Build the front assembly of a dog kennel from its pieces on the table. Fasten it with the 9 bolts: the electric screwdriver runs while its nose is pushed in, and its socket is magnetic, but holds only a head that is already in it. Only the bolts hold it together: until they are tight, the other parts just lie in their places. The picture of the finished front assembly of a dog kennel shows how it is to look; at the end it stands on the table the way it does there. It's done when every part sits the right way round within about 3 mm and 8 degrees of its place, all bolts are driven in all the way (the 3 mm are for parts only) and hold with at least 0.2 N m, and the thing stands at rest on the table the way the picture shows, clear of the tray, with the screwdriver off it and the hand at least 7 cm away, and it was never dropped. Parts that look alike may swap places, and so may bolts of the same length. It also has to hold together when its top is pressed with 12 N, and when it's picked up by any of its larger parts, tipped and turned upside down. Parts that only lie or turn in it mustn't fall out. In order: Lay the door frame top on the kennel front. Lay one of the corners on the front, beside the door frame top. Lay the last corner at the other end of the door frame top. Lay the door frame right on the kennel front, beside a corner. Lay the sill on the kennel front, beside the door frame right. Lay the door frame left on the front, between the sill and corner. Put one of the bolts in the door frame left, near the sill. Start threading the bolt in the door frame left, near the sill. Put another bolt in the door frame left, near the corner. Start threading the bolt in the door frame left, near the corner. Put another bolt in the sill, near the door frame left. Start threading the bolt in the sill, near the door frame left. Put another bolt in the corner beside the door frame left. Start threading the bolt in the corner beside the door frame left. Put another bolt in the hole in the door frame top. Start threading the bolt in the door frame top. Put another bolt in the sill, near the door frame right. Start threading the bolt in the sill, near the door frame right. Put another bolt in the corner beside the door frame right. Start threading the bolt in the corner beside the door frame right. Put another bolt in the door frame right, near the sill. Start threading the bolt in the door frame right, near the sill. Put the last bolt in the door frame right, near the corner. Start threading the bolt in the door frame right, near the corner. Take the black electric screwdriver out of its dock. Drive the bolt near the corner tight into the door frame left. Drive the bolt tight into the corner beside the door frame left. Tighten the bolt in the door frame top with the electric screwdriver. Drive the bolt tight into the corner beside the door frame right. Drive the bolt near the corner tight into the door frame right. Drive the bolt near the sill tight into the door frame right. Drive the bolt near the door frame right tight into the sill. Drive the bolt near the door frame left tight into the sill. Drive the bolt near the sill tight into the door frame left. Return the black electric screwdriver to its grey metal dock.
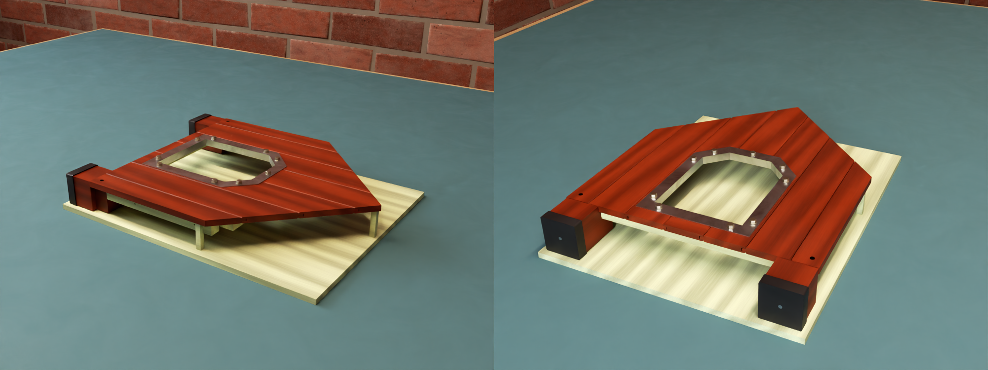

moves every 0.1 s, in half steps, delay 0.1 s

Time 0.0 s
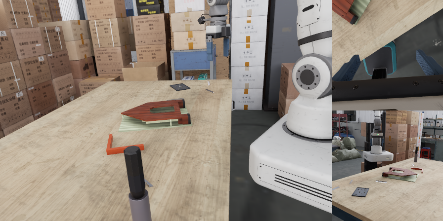C520 R555540504500600499568501573110e593442428

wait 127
R494502498500498500460
R480506494500494500460
R461512486500488500460
R441520477500482500460
R426526470500478500460
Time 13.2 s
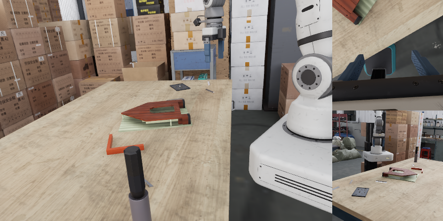C520 R548542502500600499562500579083e590443429

R419526462500474500460
R415528455500472500460
R414530449499472502460
R416532446499472502460
R419532441499470502462
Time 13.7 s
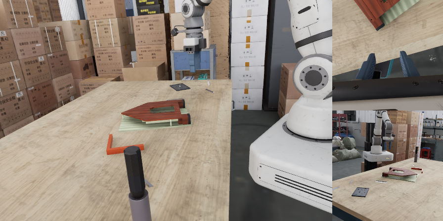C520 R526550490501600499541500591038e580445431

R422532433499470502500
R428534432500472500500
R432534430502472501500
R432534425499472502500
R434534419499472502500
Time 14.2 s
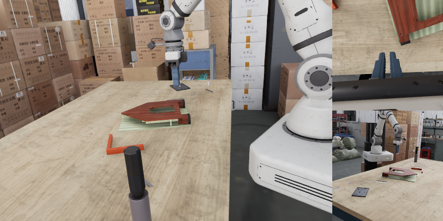C520 R508558473501600500517500598008e572447429

R438534417499472502500
R445532414499472502500
R456532412499472502500
R460532410500472500500
R462532409500474500500
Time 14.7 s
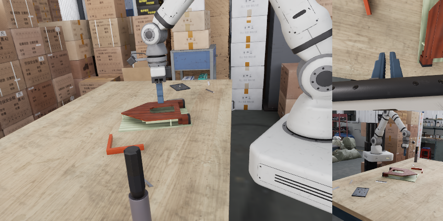C520 R492568448501600500489500599008e559451422

R465534406499474502500
R471536403499472502500
R474536403499472502500
R477534402498472499500
R481534403498474499500
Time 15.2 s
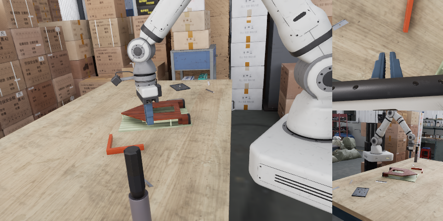C520 R484578423501600500464500593008e550455413

R487532402499474502500
R493532403499474502500
R499534408500474500500
R501538421500478500500
R501540441497484501500
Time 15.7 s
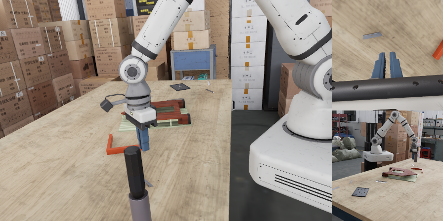C520 R482586400501600501445500584008e545458403

R501538460497490501500
R500534478500494500500
R500526490
R499512497
hold
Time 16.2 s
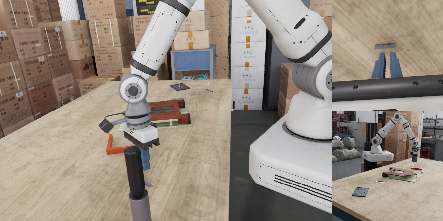C520 R482595393501600500440500580008e539463398

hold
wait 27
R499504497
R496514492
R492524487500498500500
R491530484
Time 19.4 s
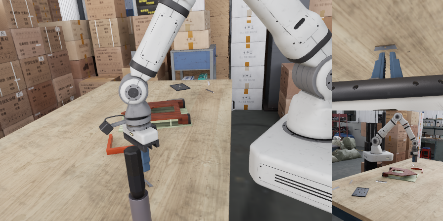C520 R481596392501600500440500580008e537465397

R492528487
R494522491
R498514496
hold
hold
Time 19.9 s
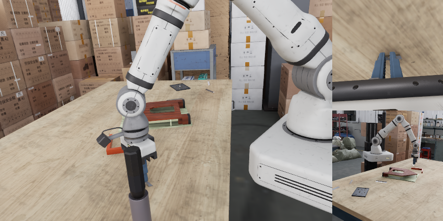C520 R480602389501600500439500579008e534468396

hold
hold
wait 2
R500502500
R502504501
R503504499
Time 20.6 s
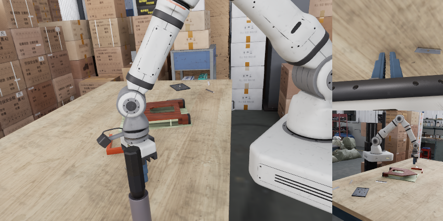C520 R480602389501600500439500579008e534468396

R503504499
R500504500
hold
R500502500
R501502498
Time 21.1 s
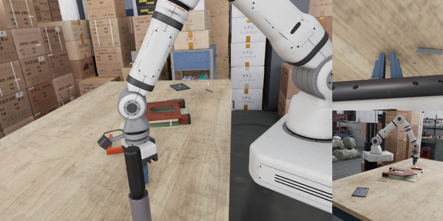C520 R480603390501600500439500579008e533469396

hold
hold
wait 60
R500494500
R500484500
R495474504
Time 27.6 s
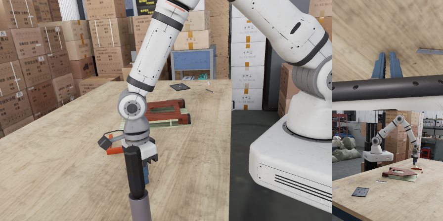C520 R480603389501600500439500579008e534468396

R489468512499504502500
R480470525500508500500
R470478540500512500500
R461486551500514500500
R457490556500516500500
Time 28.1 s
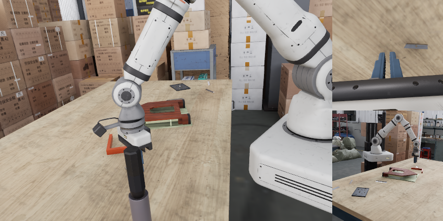C520 R475596396500600500444500583008e535467401

R462494549500514500500
R471496539500512500500
R483496522
R493498510
hold
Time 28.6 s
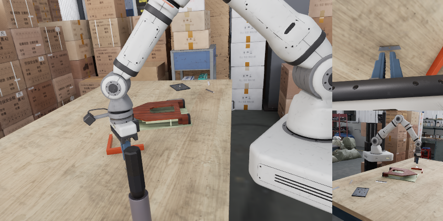C520 R468595406501600500453501588008e532469405

hold
hold
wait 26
R498504499
R494514498500502500500
R491524496
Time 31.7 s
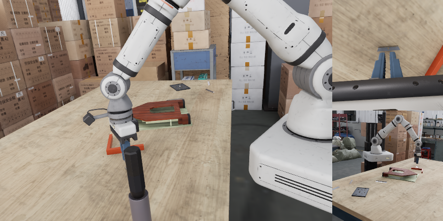C520 R467596406500600500453500588008e531470405

R491528496
R493526496
R495520497
R496512499
hold
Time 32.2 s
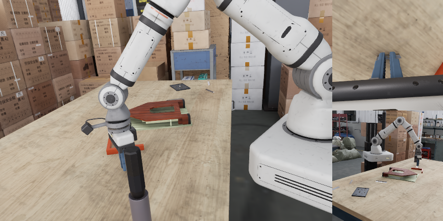C520 R465602405500600500453500588008e528474405

hold
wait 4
R500502500
R500504500
R500504500
R501504498
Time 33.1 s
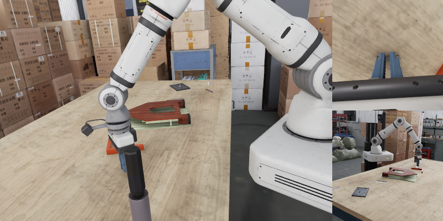C520 R465603405500600500453500588008e527475405

R501504498
R501506498
R500500500
hold
hold
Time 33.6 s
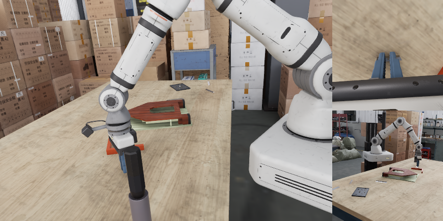C520 R465603405500600500453500588008e527475405

hold
hold
hold
hold
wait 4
R498502499
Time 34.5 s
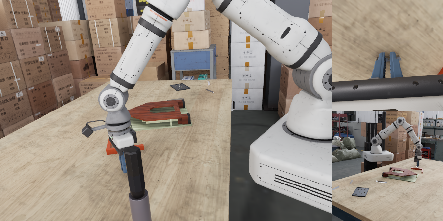C520 R465603405500600500453500588008e527475405

R497502498
R497504498
R497504498
R497506498
R497506498
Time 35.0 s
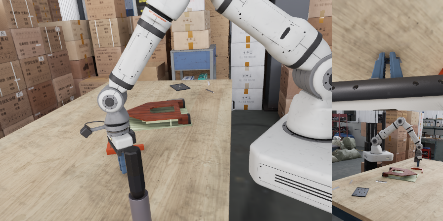C520 R464604404500600500453500588008e526476404

R498506499
R498504499
R497502498
R497496498
R498488499
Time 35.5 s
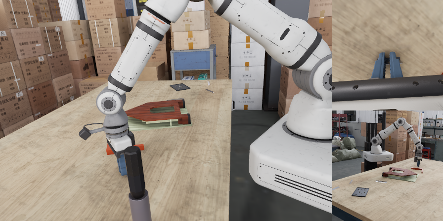C520 R463605404500600500453500588008e526477404

R500480500
R505480503
R518486510
R528494516
R532500517
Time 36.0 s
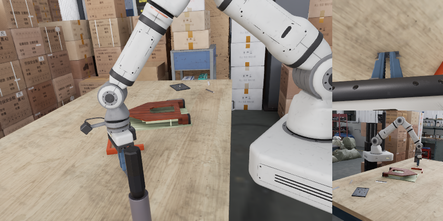C520 R467601406500600500453500588008e529473405

R524506514
R513510506
R503512499
R495508497
R492502497
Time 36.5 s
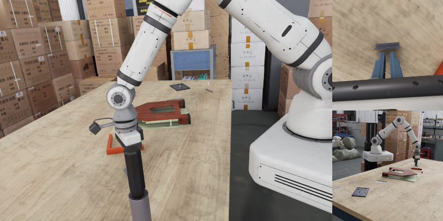C520 R469603407500600500453500588008e529473406

R494498498
R497496498
R497496498
R495496497
R495498497
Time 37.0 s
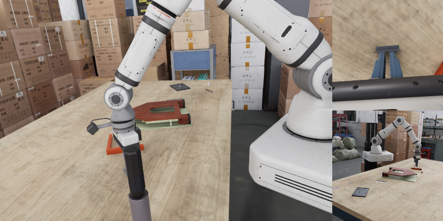C520 R468603406500600500453500588008e529473406

R495498497
R495498497
R495498497
R495500497
R493500496
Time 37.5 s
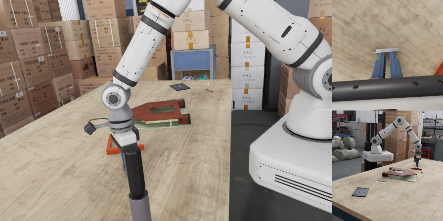C520 R467602406500600500453500588008e528473405

R493500496
R491502496
R491502496
R492502494
R493500496
